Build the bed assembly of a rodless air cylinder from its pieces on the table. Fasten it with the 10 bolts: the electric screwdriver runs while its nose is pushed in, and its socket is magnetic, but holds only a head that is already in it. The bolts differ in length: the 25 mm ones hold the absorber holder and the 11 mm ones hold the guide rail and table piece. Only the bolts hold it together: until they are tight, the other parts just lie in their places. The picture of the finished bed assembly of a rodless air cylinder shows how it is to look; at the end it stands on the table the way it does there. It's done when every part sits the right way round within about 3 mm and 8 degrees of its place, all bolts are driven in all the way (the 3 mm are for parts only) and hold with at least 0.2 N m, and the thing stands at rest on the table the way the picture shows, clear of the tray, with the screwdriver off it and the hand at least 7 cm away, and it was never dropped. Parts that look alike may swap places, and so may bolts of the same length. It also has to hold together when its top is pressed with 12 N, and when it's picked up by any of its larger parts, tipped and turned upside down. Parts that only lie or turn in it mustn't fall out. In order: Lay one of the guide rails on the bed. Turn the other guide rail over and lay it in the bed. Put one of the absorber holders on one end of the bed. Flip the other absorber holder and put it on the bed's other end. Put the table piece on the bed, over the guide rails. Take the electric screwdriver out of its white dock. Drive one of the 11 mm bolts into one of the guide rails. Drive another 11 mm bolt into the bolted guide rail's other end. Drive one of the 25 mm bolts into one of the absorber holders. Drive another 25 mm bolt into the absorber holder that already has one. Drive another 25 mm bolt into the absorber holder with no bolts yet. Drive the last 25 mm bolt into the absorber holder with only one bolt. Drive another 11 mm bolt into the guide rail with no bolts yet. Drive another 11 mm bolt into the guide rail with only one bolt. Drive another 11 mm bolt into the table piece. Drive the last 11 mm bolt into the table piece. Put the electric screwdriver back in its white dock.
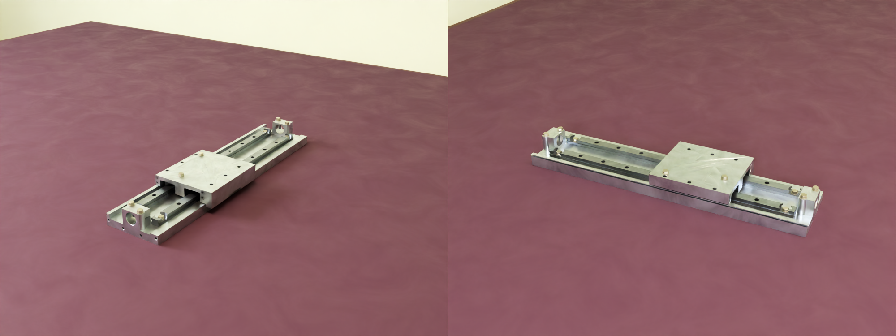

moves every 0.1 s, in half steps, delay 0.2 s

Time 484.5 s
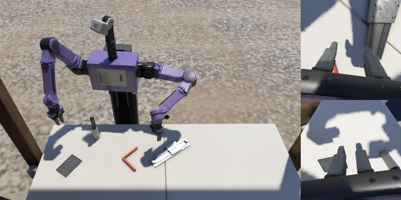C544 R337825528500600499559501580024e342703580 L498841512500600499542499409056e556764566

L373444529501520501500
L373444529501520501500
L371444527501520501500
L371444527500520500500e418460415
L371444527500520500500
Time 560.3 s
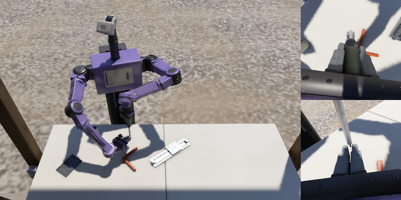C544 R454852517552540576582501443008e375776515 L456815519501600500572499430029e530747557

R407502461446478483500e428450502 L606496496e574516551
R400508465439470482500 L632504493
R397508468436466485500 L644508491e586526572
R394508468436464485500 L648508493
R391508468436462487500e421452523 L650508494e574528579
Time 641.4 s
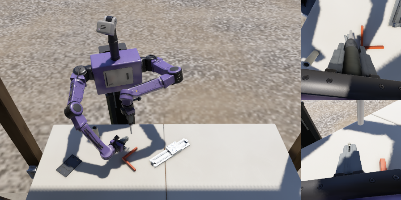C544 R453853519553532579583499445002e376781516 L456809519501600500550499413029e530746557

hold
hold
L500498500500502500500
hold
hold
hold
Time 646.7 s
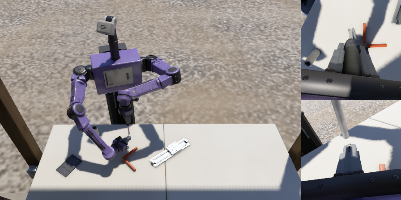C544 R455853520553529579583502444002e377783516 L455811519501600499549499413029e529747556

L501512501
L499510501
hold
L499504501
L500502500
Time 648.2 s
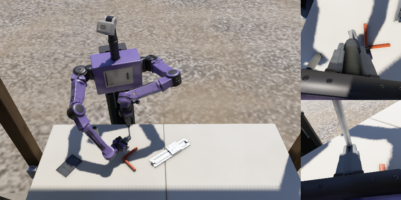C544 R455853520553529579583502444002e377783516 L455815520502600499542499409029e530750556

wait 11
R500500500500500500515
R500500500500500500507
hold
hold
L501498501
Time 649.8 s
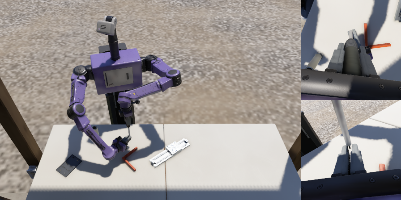C544 R455853520553529579583502444008e378783517 L455815520501600499542499409029e530750556

R493496490
R482492476
R460490460492498497500 L510494490
R439494451480494494500 L523488477
R416498451462490490500 L547492453e517510508
R401504452448484487500 L571500432
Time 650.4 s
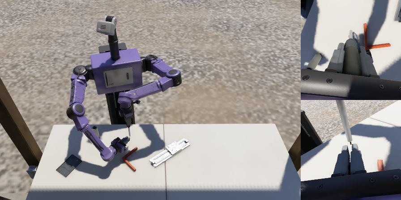C544 R451852515553531579583499445008e375781516 L456815519501600500542499409029e530750556

R391506459436480485500 L590510415
R387508461432476486500 L603514405e527532510
R385508462432472486500e412432511 L609516402
R385508459432468489500 L609516402
R385508459434464490500 L609518402
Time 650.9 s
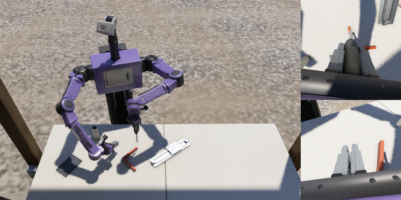C544 R429854506548557567588471462008e360768516 L473816502501600500542500409029e535755558

R385506459435462494500 L609516402
R385506459436460496500e424456531 L603524408
R385506459438458497500 L595534416e483536486
R384504458441454500500 L575542433
R384504458441452503500 L554544452
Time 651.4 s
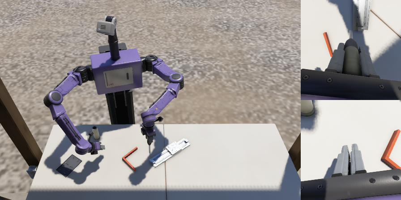C544 R406855498537581546591458503008e344758522 L494821483501600500542500409029e534760557

R384504458442452507500e435476545 L532532470
R385504456445450510500
R384502455446450511500
R384502455448448516500e441494551
R383506454451450518500
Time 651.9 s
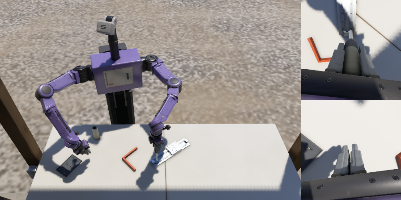C544 R383857489522596520583471548008e330753531 L502827477501600500542499409029e532766555

R381512455455452520500
R384524458466462517500
R394538462476474513500
R412544469
R433542479494494506500
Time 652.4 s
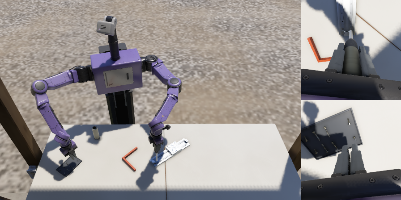C544 R360860480509599496566497575008e321755539 L501827477501600499542499409029e532766555

R459528487
R480516494
Re499508501
R499500499 Le501494501
hold
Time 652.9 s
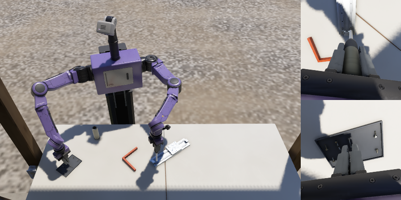C544 R351866477507600494564500577008e321758539 L501827477501600499542499409029e532766555

hold
hold
hold
hold
hold
hold
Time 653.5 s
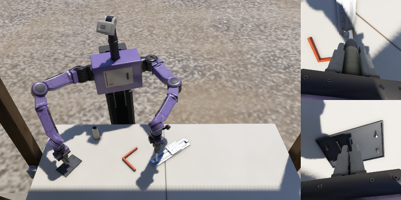C544 R351865476507600494564500577008e321758539 L501827477501600499542499409029e532765555

hold
hold
hold
hold
hold
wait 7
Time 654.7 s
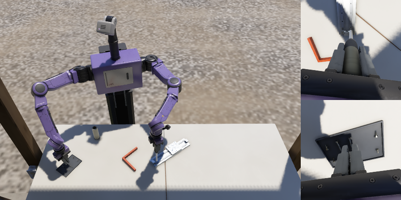C544 R351865476507600494564500577008e321758539 L501827477501600499542499409029e532765555

hold
hold
hold
hold
hold
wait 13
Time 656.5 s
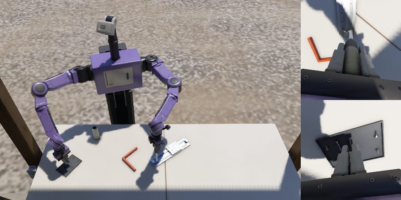C544 R351865476507600494564500577008e321758539 L501827477501600499542499409029e532765555

hold
hold
hold
hold
hold
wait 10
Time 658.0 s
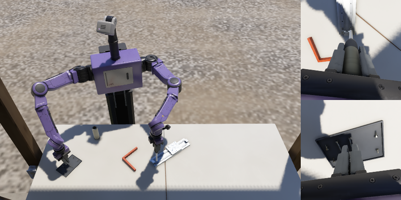C544 R351865476507600494564500577008e321758539 L501827477501600499542499409029e532765555

hold
hold
hold
hold
hold
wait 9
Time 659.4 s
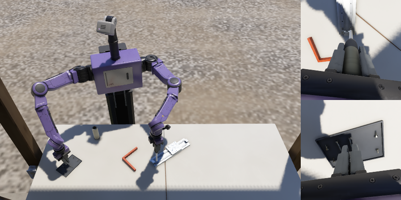C544 R351865476507600494564500577008e321758539 L501827477501600499542499409029e532765555

hold
hold
hold
hold
hold
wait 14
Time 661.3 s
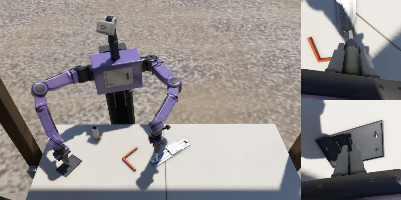C544 R351865476507600494564500577008e321758539 L501827477501600499542499409029e532765555

hold
hold
hold
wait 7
L501500501
L501506501
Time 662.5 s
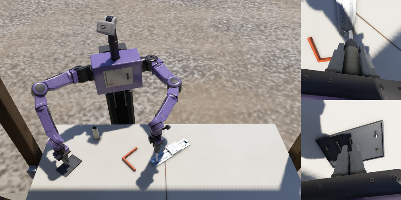C544 R351865476507600494564500577008e321758539 L501827477501600499542499409029e532765555

L501512501
L501518501
L499520501
L499518501
L500514500
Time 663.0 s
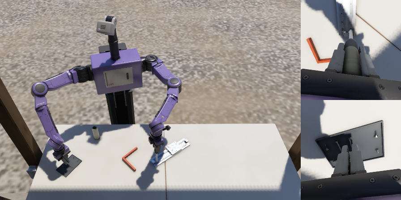C544 R351865476507600494564500577008e321758539 L502830477501600499542499409029e532766555

L501508501
L501506501
L500504500
L500504500
hold
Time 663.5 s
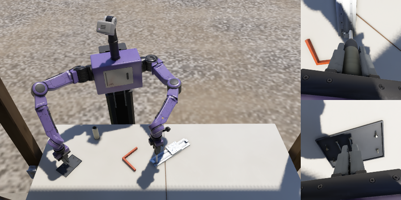C544 R351865476507600494564500577008e321758539 L502832477501600499542499409029e531767555

L499502501
hold
hold
hold
hold
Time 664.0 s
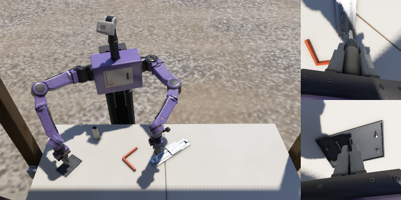C544 R351865476507600494564500577008e321758539 L502833477502600499542499409029e531767555

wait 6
L500500500
L500504500
L500506500
L500508500
L500508500
L500510503
L500512503
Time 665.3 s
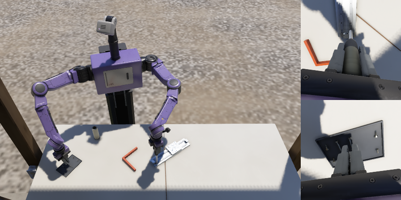C544 R351865477507600494564500577008e321758539 L502834477502600499542499409029e531768554

L501512501
L500512500
hold
hold
hold
